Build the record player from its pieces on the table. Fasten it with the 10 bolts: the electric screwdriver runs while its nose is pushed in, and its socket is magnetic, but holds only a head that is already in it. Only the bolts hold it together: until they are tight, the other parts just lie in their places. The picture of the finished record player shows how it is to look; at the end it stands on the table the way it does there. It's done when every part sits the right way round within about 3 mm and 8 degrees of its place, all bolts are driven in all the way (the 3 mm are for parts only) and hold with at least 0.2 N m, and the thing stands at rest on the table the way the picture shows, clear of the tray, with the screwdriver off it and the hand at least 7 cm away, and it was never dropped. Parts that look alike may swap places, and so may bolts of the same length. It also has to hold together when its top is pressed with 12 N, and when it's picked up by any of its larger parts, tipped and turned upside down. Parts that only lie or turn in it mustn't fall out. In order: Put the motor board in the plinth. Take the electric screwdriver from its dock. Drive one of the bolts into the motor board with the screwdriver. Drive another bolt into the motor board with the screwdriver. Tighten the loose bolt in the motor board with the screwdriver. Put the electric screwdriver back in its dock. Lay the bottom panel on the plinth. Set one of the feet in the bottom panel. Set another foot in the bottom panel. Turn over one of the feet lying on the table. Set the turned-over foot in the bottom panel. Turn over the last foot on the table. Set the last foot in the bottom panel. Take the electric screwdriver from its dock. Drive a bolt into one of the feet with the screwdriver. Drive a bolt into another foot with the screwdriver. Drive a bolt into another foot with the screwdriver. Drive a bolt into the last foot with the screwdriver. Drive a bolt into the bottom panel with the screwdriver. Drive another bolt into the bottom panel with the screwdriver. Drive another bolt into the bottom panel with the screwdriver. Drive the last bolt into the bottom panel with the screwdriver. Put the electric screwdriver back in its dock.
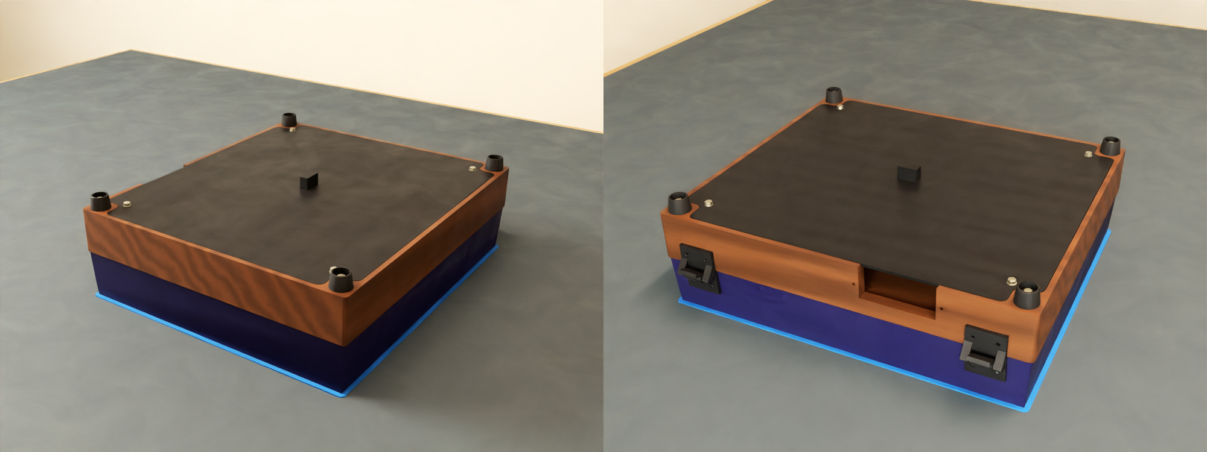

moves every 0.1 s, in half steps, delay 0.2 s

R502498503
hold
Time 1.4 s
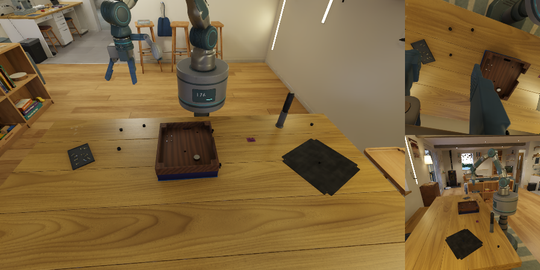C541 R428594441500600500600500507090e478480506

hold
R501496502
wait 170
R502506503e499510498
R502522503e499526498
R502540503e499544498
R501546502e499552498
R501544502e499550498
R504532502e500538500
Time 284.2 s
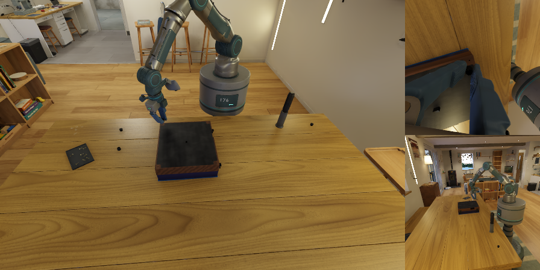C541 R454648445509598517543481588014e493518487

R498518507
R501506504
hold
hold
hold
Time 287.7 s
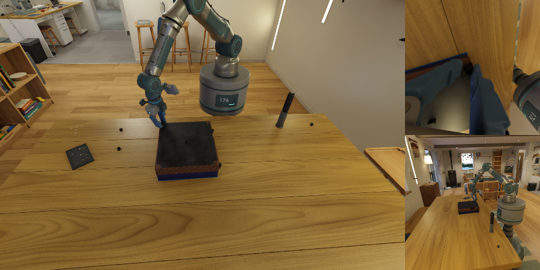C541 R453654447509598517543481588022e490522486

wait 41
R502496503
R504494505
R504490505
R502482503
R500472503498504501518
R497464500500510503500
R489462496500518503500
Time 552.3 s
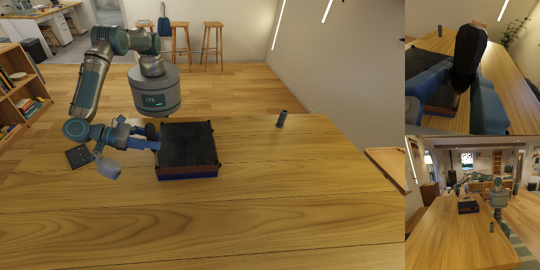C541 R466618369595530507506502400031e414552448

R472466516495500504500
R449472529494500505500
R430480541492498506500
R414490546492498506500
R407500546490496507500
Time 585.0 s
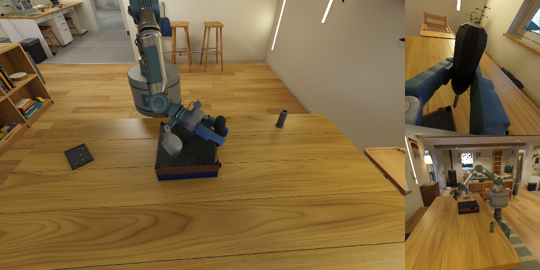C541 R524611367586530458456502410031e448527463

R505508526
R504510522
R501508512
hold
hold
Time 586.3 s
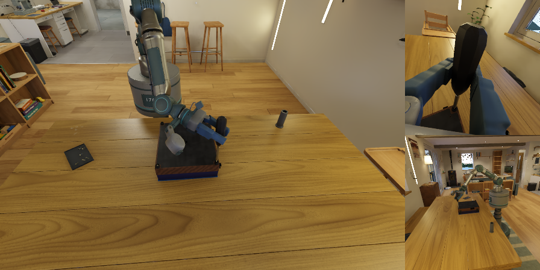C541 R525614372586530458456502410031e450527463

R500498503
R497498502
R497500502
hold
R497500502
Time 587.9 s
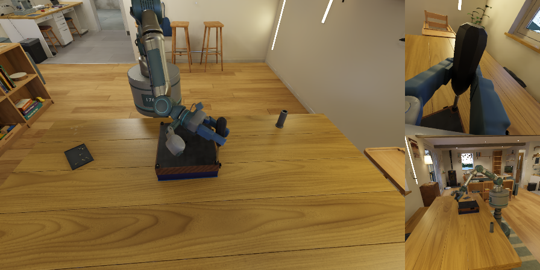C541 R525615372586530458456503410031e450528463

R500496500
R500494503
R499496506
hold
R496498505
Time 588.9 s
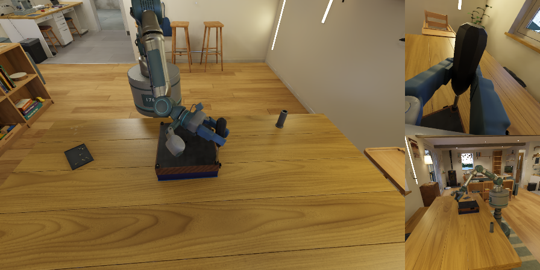C541 R525616372586530458456502410031e450528463

hold
R500496500
R500496503
R498498504
hold
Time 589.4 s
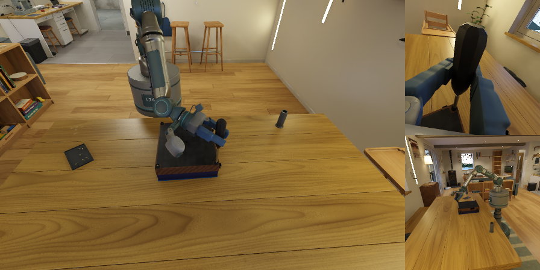C541 R525616371586530458456502410031e450528462

R498496504
hold
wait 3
R496496505
R496498505
R498500504
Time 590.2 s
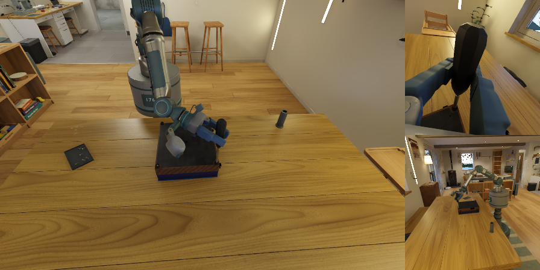C541 R525617372586530458456502410031e450528462

hold
R498500504
R497496502
hold
hold
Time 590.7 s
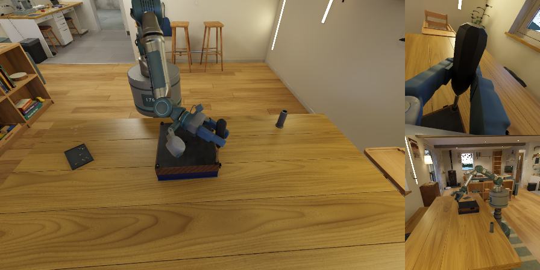C541 R525617372586530458456502410031e450529462

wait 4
R498498504
R498502504
R498506504
R498508504
R497508502
hold
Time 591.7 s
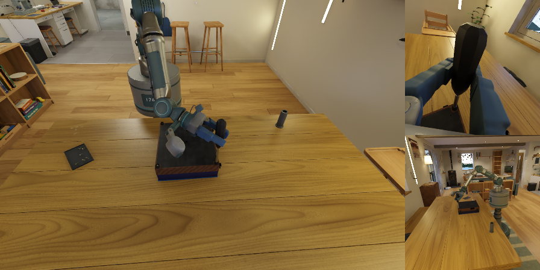C541 R525618372586530458456502410031e450529462

R498506501
hold
hold
hold
hold
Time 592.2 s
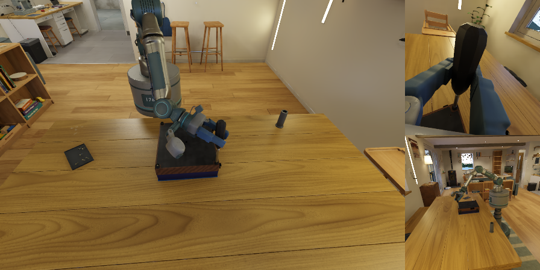C541 R525618372586530458456502410031e450530462

R498504504
hold
hold
hold
hold
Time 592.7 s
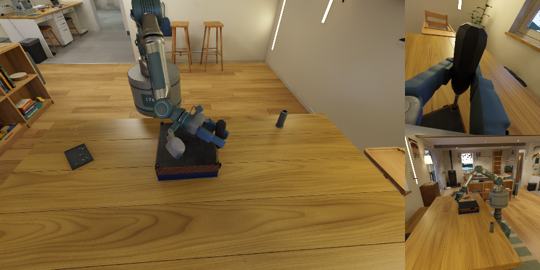C541 R525618372586530458456502410031e450530462

hold
hold
hold
R500506503
hold
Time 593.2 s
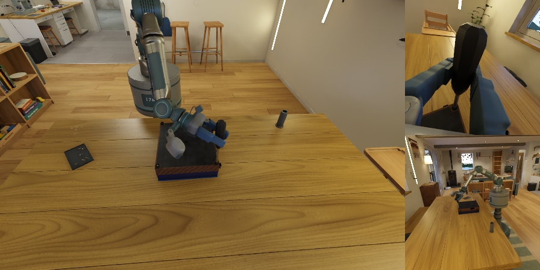C541 R525618372586530458456502410031e450530462

hold
hold
hold
hold
hold
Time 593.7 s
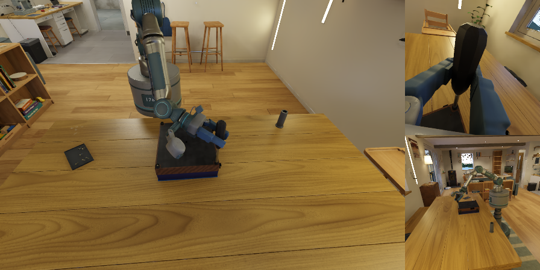C541 R525619372586530458456502410031e450530462

hold
R498504504
hold
hold
R498506501
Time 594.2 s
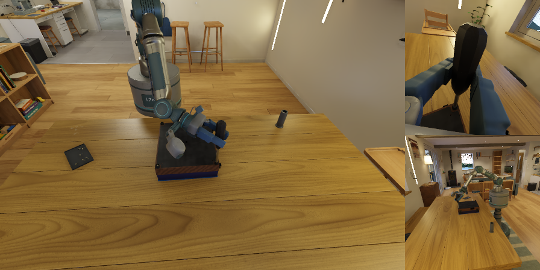C541 R525619372586530458456502410031e450530462

hold
hold
R498502504
hold
R498504504
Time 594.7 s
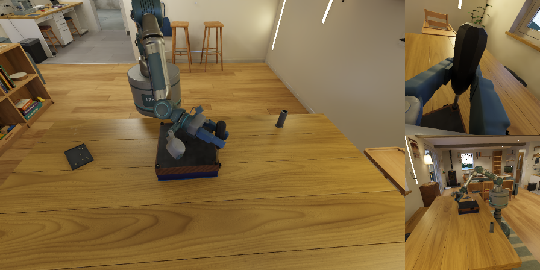C541 R525619372586530458456502410031e450530461

hold
hold
hold
R500504503
hold
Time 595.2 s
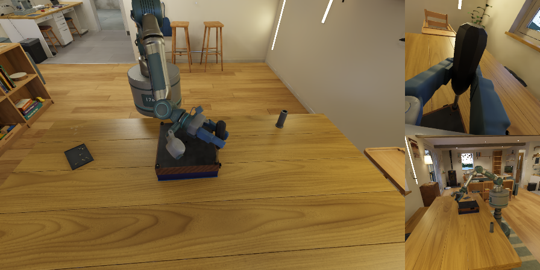C541 R525619372586530458456502410031e450530461

hold
hold
R497504502
hold
hold
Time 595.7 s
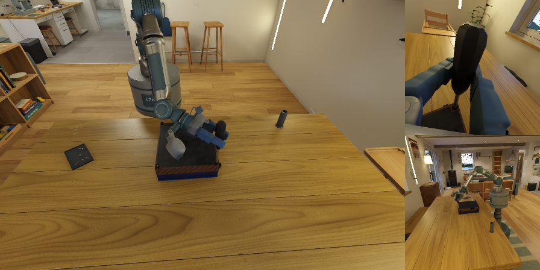C541 R525619372586530459457502410031e450530461

R500504503
hold
hold
hold
hold
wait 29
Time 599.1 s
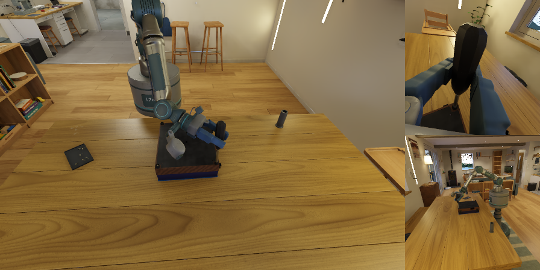C541 R525619372586530458456502410031e450530461

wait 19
R500500503
R498492504
R498482504
R498478504
R498468504498498501500
R493464508498494504500
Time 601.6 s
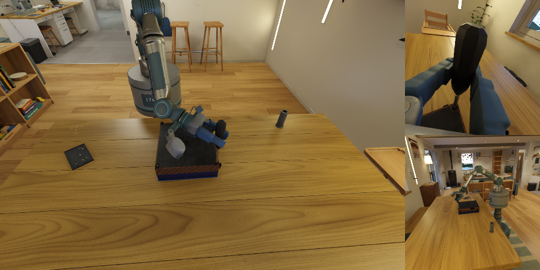C541 R525618372586530458455502410031e450529462

R491468512497488510500
R489478516496482518500
R489486521494476522500
R487496525494474525500
R483502528492472526500
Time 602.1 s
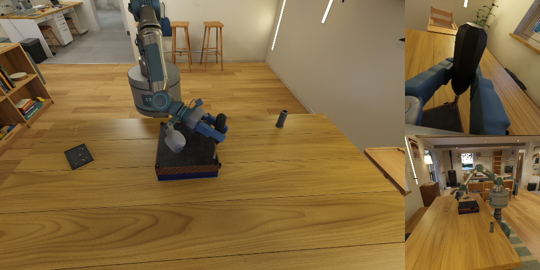C541 R524612374586535464463497407031e448524465

R482504529492472526500
R480506530494470525500
R477510533495470526500
R474512535495470526500
R471512535495470524500
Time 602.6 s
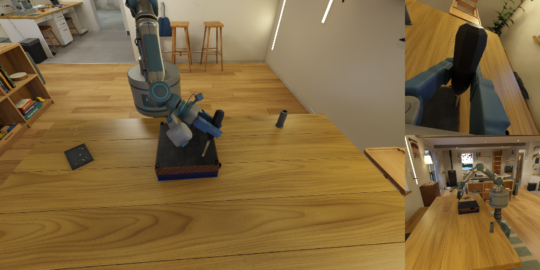C541 R521614380583553482489485402031e446522466

R470512536495470524500
R467514536495468524500
R465514537497468525500
R462518539498468524500
R460518540497468522500
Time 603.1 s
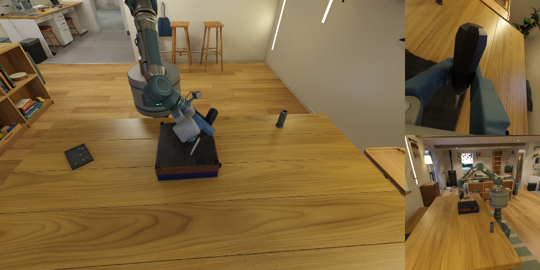C541 R513618390570571502523481405031e446521466

R456518541499468521500
R452518539500468523500
R448516537500466523500
R446516539499466521500
R442516539499466521500
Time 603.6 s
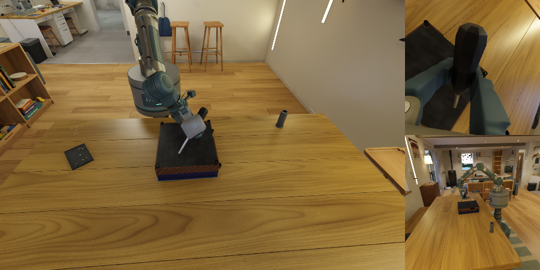C541 R502624399551584518552487416031e446521467

R440516541500466520500
R436516539501466522500
R434516535501464522500
R434514535503464520500
R431512535503464520500
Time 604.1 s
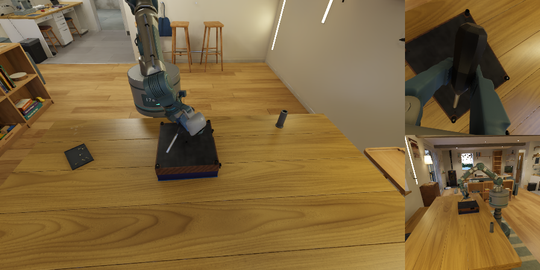C541 R487629408528591529576498435031e446520468

R428510535503466520500
R426510532502464519500
R425510530503464518500
R423510528505464519500
R424508526506464518500
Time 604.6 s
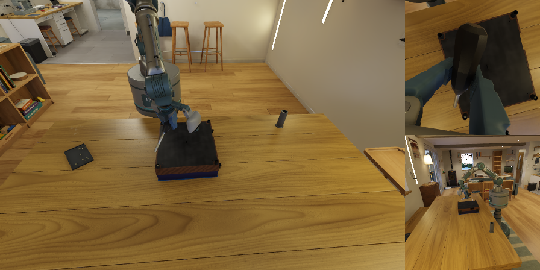C541 R469633415502594535592512462031e446518469

R423504524506464518500
R423504524506464518500
R421502522506464518500
R417502520505464516500
R416502519505464516500
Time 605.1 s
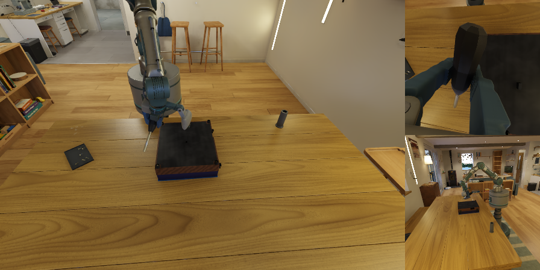C541 R449636421476590536596528493031e445517470

R417502516508464517500
R419500512508464517500
R420500508508464517500
R419498506508464517500
R418496505509464516500
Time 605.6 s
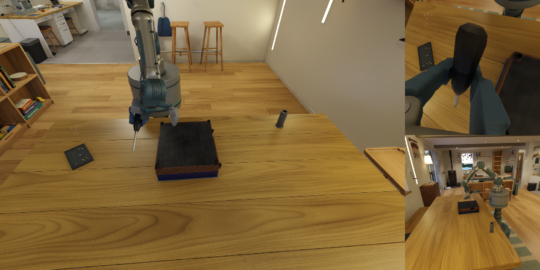C541 R430637424456584530589539522031e443515470

R420494504508464514500
R418494502508464514500
R427494500508468514500
R454496500504480509500
R484498502501492504500
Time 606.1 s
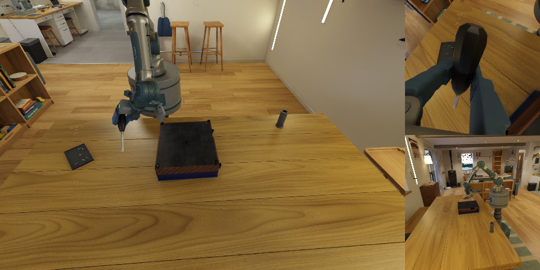C541 R407636423436575517570548554031e438514471

R499498506501498502500
hold
hold
hold
R486494501500494503500
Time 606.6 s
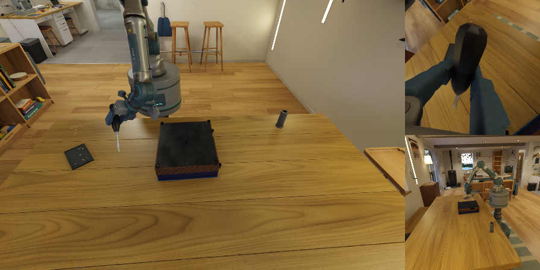C541 R403636423433572515565549559031e437514471

R455490497503482508500
R432490494506470511500
R424490490507464512500
R427490488508464514500
R429490484509464516500
